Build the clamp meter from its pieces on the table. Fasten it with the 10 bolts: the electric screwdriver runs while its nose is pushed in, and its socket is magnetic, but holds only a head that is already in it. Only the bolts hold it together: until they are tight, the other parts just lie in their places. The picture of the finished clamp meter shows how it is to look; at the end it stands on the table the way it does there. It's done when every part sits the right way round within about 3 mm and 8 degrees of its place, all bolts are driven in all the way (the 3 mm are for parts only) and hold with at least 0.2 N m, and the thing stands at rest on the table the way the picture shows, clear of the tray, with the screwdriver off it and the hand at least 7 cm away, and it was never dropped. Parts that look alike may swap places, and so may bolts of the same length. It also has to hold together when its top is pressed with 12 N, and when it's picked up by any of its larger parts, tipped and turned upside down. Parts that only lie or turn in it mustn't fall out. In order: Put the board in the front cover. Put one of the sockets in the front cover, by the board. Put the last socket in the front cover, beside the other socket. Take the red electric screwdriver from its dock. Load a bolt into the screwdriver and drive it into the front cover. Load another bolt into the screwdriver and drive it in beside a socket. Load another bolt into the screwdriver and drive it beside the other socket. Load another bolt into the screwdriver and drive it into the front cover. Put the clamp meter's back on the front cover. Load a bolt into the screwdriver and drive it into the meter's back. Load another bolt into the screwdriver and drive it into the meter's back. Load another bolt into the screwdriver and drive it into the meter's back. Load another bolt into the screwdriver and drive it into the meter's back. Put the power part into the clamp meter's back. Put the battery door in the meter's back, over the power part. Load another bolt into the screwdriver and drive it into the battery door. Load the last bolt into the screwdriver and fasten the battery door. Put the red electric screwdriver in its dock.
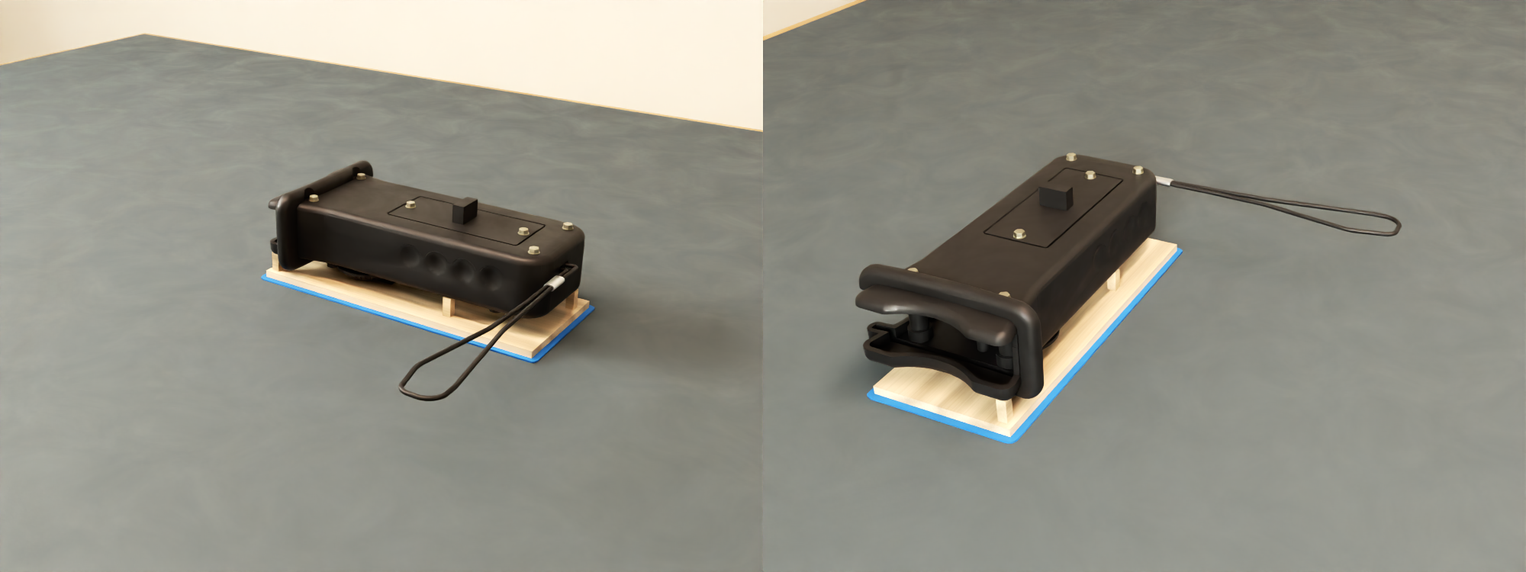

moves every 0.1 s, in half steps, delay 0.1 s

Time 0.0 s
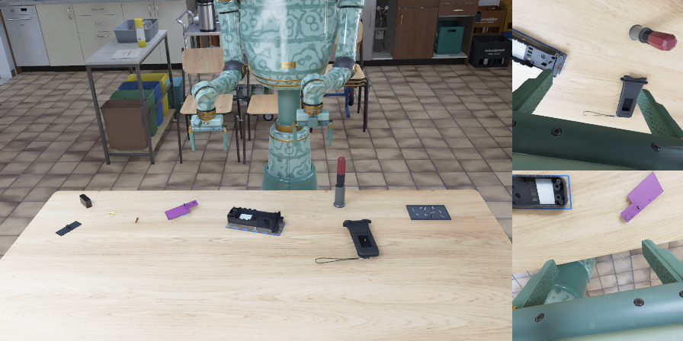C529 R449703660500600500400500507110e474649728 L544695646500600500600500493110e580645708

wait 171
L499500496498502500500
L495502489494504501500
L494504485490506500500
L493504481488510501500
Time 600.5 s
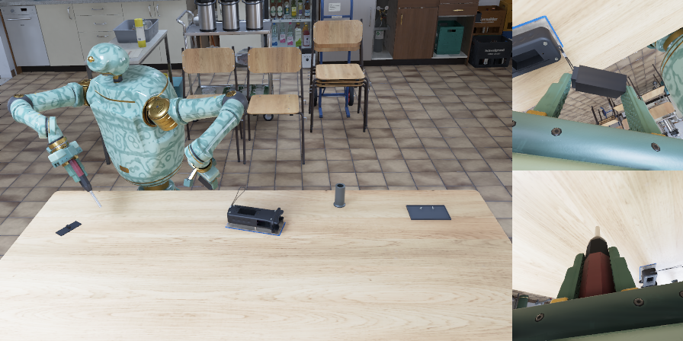C529 R332718641543588482539500592029e260669705 L454723632504581559425464555066e476661665

L586564497504476464500
L582568498502478465500
L579570501500480465500
L568566502501482469500
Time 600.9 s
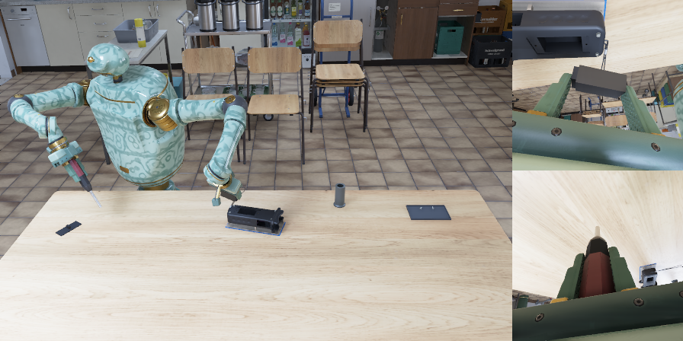C529 R332718640543588482539500592029e260669705 L470736631513578562411482541066e475663662

L554552501501486477500e498530482
L535536500498492484500
L516520500498496492500
L504508501
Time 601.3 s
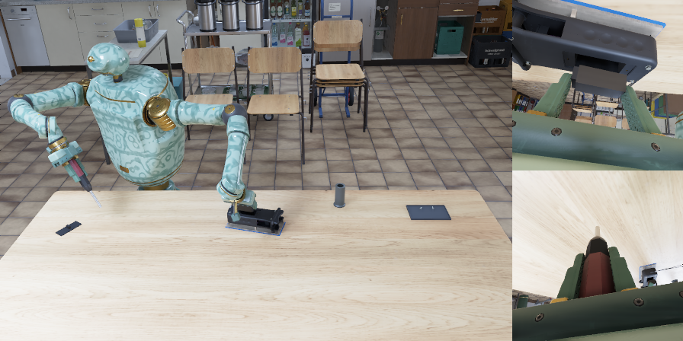C529 R332718640543588482539500592029e260669705 L482749631519575563405499531066e475670658

hold
hold
hold
L500496502501500498500
hold
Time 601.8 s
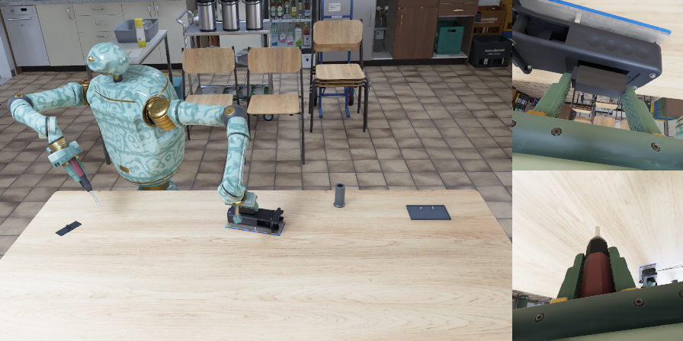C529 R332718641543588482539500592029e260669705 L483749631519575563405499530066e474670658

hold
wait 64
L498498500
L496500499
L496502499
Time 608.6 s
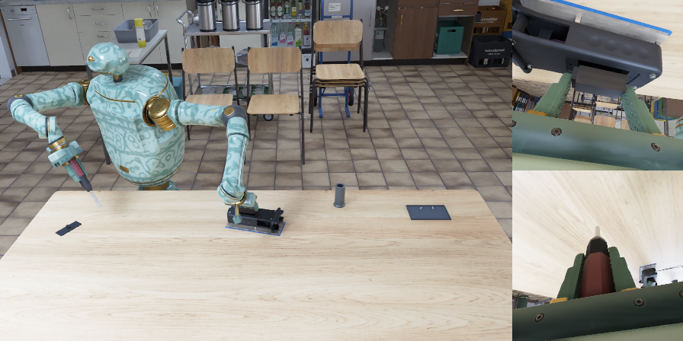C529 R332718641543588482539500592029e260669705 L482750631520575563405500530066e474670657

L496504501
L496504501500500502500
L498506500
L500508500
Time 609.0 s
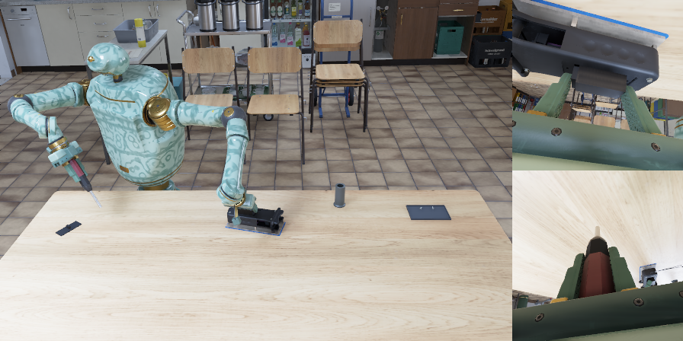C529 R332718641543588482539500592029e260669705 L482751631519575563405499530066e474671657

L500506500
L498504500
L498504500
L500502500
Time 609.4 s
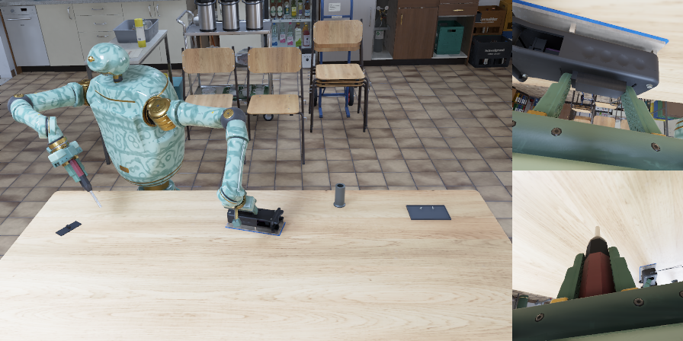C529 R332718641543588482539500592029e260669705 L481753631519575563405499530066e474672656

L500502500
hold
L500496500
hold
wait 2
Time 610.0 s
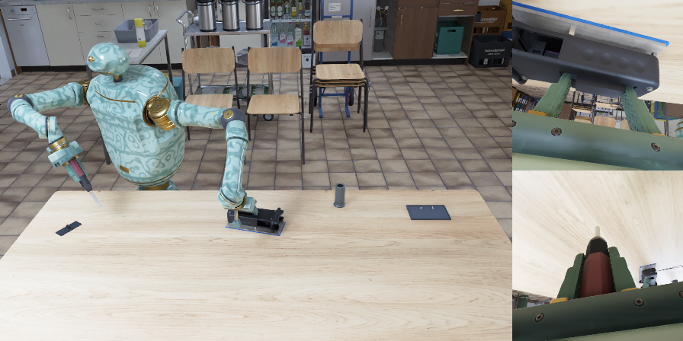C529 R332718641543588482539500592029e260669705 L482754631520575563405499531066e473672656

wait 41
L498500500498500500514
L498500500498500500504
L498498500500500500500
hold
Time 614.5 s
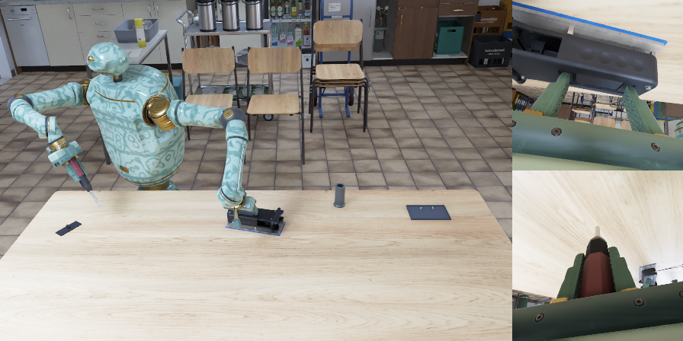C529 R331718641543588482539500592029e260669705 L481754631519575563405499531070e474672656

hold
hold
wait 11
R497496503 L500498500
R489494507500500502500 L500494498
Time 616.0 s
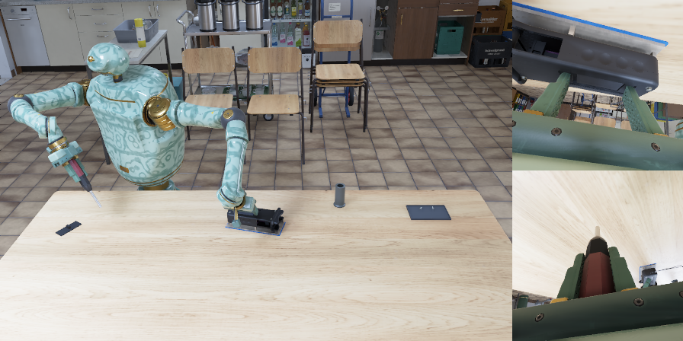C529 R331718641543588482539500592029e260669706 L481754631520575563405499531070e474672656

R476492518504500507500 L496486491
R455488536506500517500 L491474482
R432484552510500522500 L480468476499504502460
R414486562511500526500 L462466479498508509460
